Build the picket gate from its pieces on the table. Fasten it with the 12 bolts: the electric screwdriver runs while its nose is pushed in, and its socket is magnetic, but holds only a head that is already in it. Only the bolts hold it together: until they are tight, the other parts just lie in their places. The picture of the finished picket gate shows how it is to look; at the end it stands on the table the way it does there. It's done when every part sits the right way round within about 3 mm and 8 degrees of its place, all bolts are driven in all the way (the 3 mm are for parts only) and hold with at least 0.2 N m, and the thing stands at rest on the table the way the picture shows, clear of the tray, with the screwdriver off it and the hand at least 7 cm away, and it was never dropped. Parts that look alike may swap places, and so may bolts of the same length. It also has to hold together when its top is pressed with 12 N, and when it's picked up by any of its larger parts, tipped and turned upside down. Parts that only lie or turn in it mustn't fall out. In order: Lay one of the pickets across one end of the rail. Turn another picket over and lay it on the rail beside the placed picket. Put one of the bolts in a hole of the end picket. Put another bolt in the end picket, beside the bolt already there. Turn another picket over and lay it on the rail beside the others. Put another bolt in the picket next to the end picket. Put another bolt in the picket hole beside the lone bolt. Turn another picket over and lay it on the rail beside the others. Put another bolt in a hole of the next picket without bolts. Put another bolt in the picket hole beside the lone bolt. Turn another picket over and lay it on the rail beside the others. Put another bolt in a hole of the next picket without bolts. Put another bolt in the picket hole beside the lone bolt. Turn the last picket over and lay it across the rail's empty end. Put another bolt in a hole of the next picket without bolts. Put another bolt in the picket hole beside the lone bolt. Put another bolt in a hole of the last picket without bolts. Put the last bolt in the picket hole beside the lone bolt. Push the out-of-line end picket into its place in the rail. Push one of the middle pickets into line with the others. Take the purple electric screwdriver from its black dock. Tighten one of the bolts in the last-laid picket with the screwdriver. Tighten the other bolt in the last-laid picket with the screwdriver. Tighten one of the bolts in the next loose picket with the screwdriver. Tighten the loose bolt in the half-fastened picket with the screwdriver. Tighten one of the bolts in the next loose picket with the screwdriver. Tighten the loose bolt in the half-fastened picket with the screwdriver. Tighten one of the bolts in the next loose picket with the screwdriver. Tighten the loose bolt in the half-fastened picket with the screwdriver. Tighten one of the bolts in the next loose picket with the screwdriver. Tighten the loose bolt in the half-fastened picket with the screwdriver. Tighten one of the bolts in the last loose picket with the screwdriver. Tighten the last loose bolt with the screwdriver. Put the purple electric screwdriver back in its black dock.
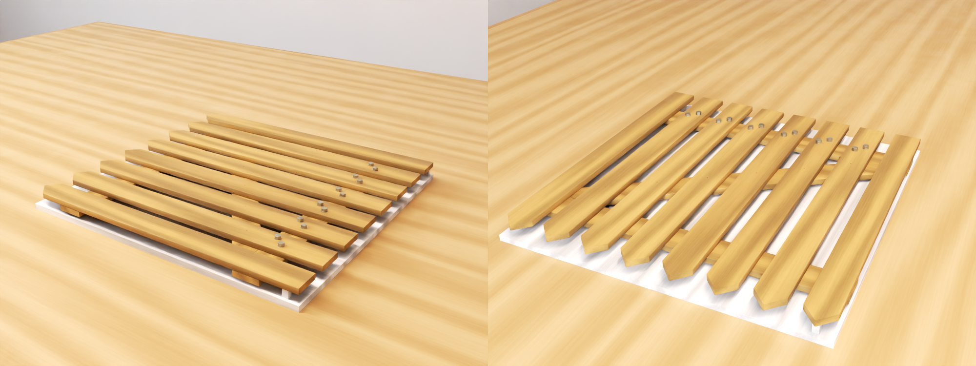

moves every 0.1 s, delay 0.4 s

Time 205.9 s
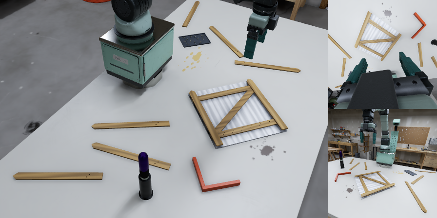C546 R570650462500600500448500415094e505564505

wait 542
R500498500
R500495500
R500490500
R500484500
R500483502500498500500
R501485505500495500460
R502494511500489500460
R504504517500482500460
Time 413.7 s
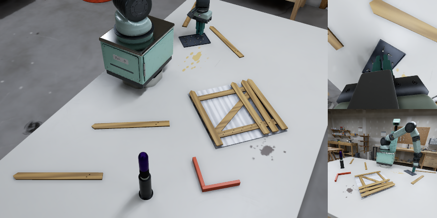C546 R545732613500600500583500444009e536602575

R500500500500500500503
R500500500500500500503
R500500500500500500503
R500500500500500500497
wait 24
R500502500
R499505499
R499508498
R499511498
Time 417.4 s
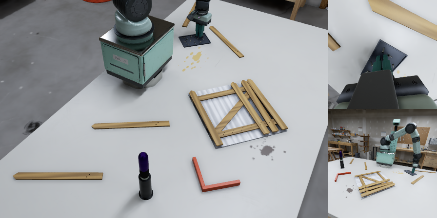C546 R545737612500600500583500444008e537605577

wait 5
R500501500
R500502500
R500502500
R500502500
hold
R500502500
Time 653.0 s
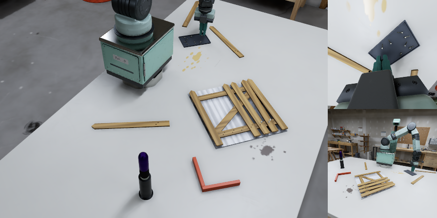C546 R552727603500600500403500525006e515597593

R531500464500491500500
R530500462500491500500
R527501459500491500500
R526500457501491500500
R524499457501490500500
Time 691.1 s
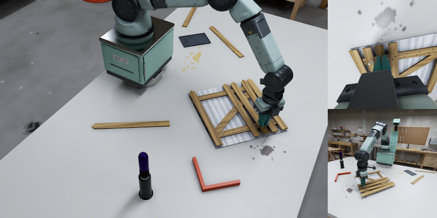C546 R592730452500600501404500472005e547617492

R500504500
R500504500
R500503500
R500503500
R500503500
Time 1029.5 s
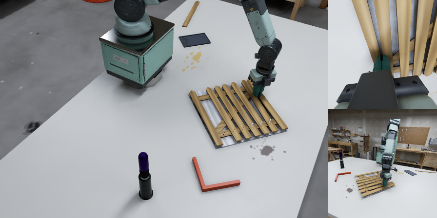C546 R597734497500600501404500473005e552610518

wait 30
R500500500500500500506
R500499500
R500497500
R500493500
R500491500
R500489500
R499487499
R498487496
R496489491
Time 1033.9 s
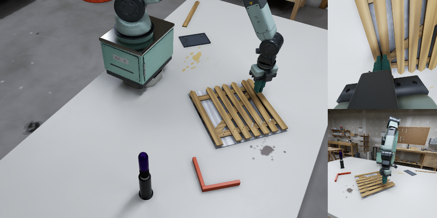C546 R596726495500600501404501473005e550604517

R480500455
R480501455
R480502457
R481503458
R483505463
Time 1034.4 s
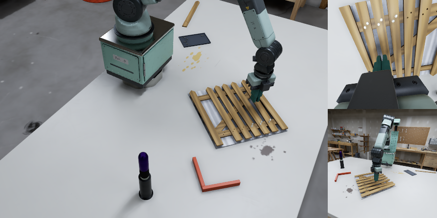C546 R588724477500600501404500473005e546602505

R487507472499499500500
R491509481
R496508491
R498505496
hold
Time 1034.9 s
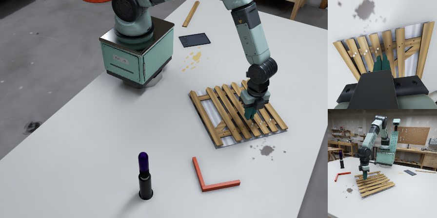C546 R578725455500600501404500472005e540604490

R500501500
hold
hold
hold
hold
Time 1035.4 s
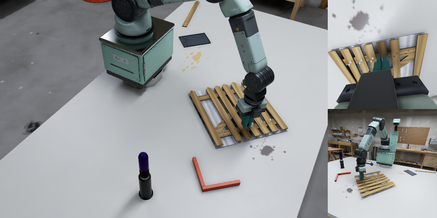C546 R575728449500600500404500471005e540607487

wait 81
R500501500
R500503500
R501504500
R501503499
R501502499
hold
hold
hold
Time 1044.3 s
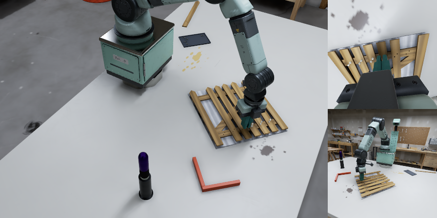C546 R575729449499600500404500471005e540608486

R500500500501500500500
hold
hold
hold
hold
R499500501
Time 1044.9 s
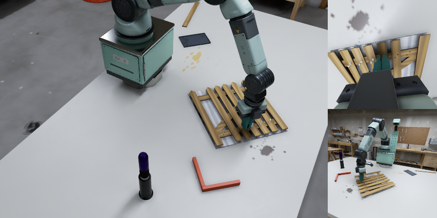C546 R576730449500600501404500471005e540608486

hold
R500500501
hold
hold
hold
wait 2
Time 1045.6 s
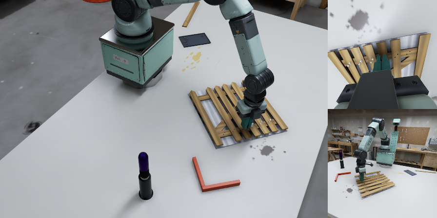C546 R575730449500600501404500471005e540608486

hold
hold
hold
hold
hold
R500500499
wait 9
R500501500
R500502500
R500503500
R500503500
R500504500
R500504500
R500503501
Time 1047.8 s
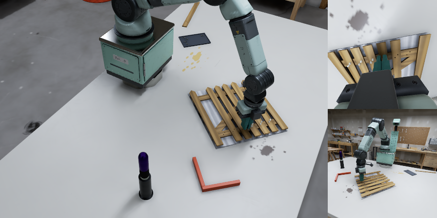C546 R575731449500600501404500471005e540609486

R500503500
R500503500
R500504500
hold
hold
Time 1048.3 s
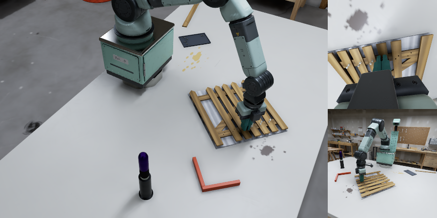C546 R575732449500600501404500471005e540610485

R499503500
hold
hold
hold
hold
hold
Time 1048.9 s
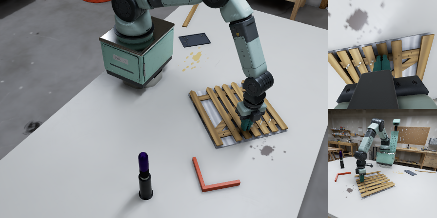C546 R576733449500600501404500471005e540610485

hold
hold
R499502500
R500501500
R500499500
hold
R500499500500500500514
R500500500500500500506
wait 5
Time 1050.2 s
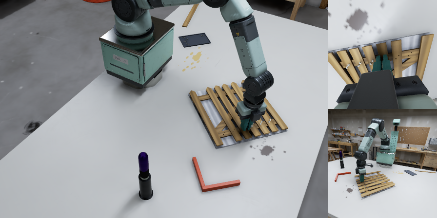C546 R576732449500600501404500471015e540610485

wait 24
R500499500
R500497500
R500494500
R500491500
R499488503500499500500
R498487507500498500500
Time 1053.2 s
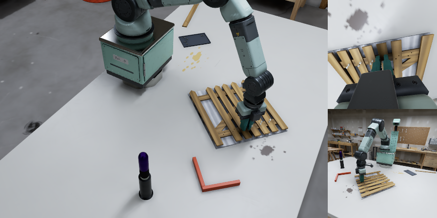C546 R576732449500600501404500471011e540610485

R496489516500495500500
R492491527500491500500
R490494537501487499500
R488496544501485499500
R486498550501483499500
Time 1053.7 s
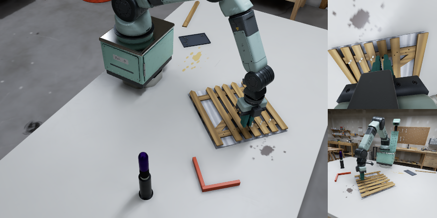C546 R575727451500600501405500469011e539604488

R486498551501483500500
R485499551502483500500
R484500552502483500500
R483501550501483500500
R484500552501483500500
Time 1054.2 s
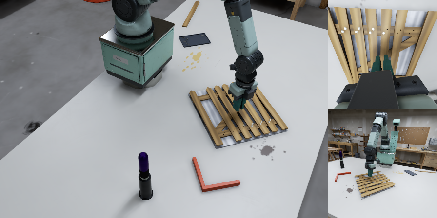C546 R569724473501600502416502446011e536593496

R485500550502483500500
R485500551502483500500
R485500551502483500500
R485501552501483500500
R485501551501486500500
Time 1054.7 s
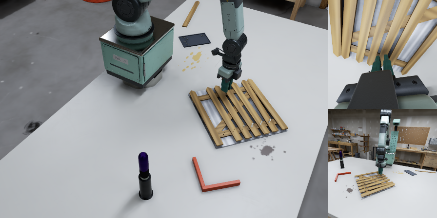C546 R561724498500600504434503425011e536588505

R484501552502489500500
R485500551502493500500
R485499551501496501500
R484499552501498501500
R484500552
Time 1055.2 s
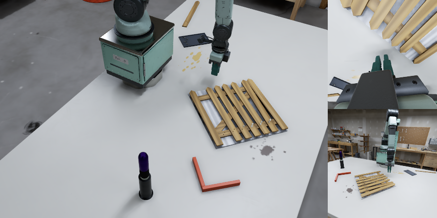C546 R552724528499600506461506408011e538586522

R485501550501500500500
R485502550501500500500
R486501548501500500500
R485501550502500500500
R485501551
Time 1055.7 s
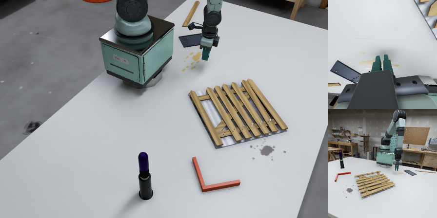C546 R544724555498600508467507406011e537585544

R485502553
R485502551501500500500
R485503551
R487505546501500500500
R487507543
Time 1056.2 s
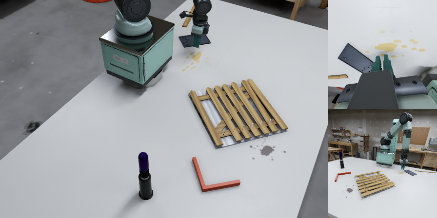C546 R536725581498599510466509406011e530587565

R490508533501500500500
R493509523
R497509514
R499508505
R500505500
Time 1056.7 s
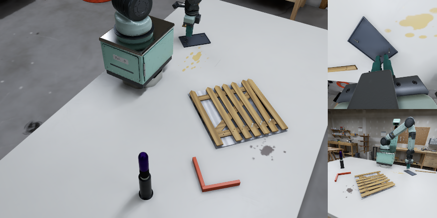C546 R530727604498599511466510406011e522590581

hold
hold
hold
hold
hold
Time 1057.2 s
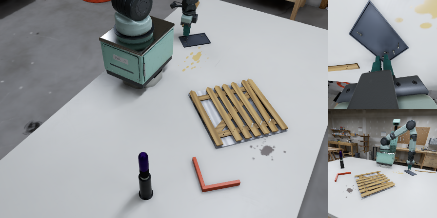C546 R528731611498599512466510406011e521594586

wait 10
R497503502
R494506503500499500500
R493509503501498500500
R495511503
R496510502500499501500
R498507501
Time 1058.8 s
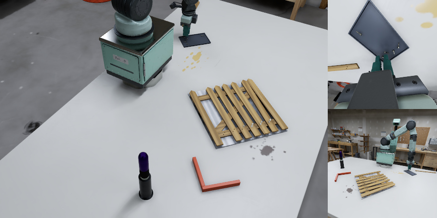C546 R527732611498599512467510406011e521594586

R500504500
hold
hold
hold
hold
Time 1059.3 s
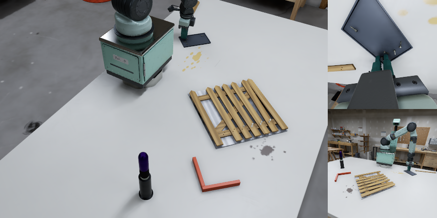C546 R525737612497599512469510406011e523599588

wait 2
R500501500
hold
R500501500
R500501500500500500496
hold
R500501500
hold
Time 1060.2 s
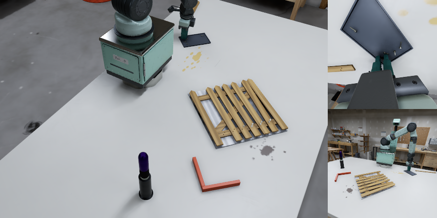C546 R525737612497599512469511406011e523599588

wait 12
R500500500
R500497500
R500493500
R500489500
R503486496
R506485491
R512486481
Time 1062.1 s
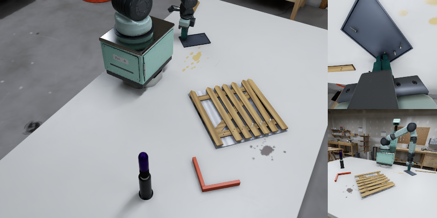C546 R525736612497599512469511406006e523598588

R518487472499500499500
R524488464
R526490459499500500500
R528492456498500500500
R527495457
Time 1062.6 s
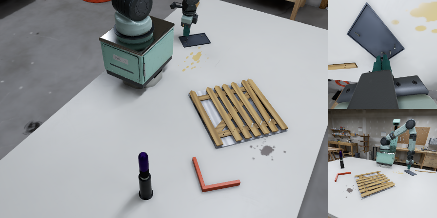C546 R530729604498599512469510406006e524591580

R528497457
R529498456499500500500
R527500457498500500500
R527501456
R527500455498503500500
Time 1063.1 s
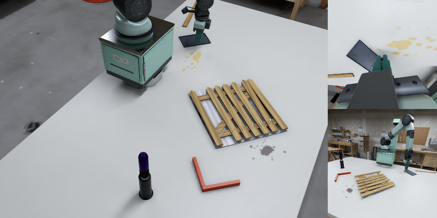C546 R543725584498599510469509405006e530588567

R528499456498506499500
R528498457498511499500
R527499456499516500500
R528499455499522500500
R528499456498525500500
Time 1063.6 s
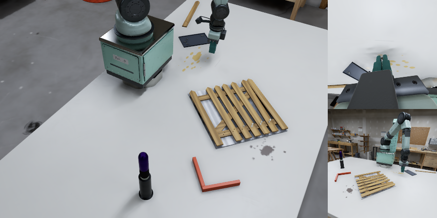C546 R557725561498600507466506406006e538588550

R529499455498527500500
R528500456498528500500
R528502457498528500500
R528504457498528501500
R527505458499527501500
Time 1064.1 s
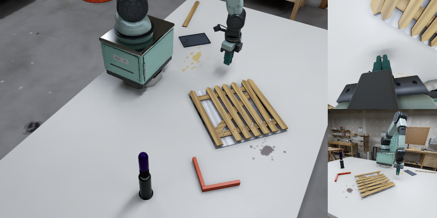C546 R572724538500600505435504424006e541589538

R529505457499527501500
R526505460499524501500
R522506464498521500500
R516508473498516500500
R512510483499511500500
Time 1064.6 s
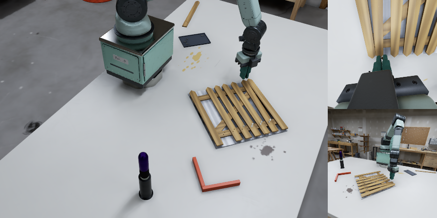C546 R587726515501600502406501466006e547597531

R507510491500506500500
R502508496
hold
R500501500
hold
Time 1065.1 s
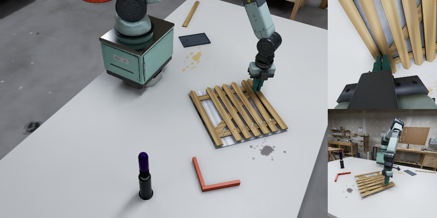C546 R596730500500600500400500496006e552607527

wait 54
R499499501
R499497502
R496495505501497501500
R493494508503495503500
R489495512504492504500
R486496516504490505500
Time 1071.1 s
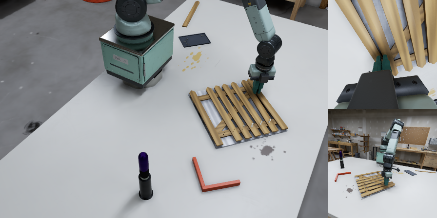C546 R596731500500600500400500496006e553609526

R484499517504490506500
R485502517504489506500
R488505514504491505500
R491507511503493504500
R494507507501496503500
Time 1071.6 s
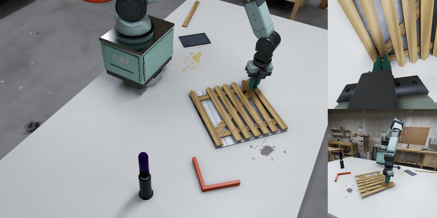C546 R591729506493600505402494483006e551606527

R497506504
hold
R500501500501500500500
hold
hold
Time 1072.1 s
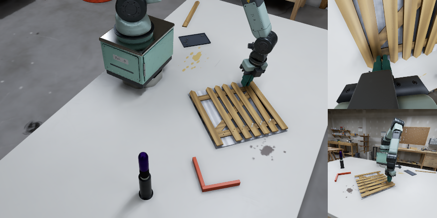C546 R586731511485599509405488471006e552607528

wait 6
R500501500
R500502500
hold
R500501500
R500502500
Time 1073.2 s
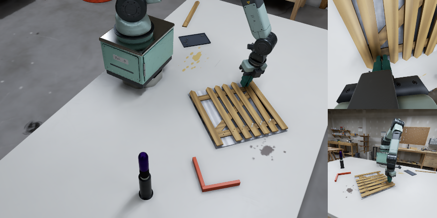C546 R586732512485598509405488471006e552608527

hold
hold
hold
hold
hold
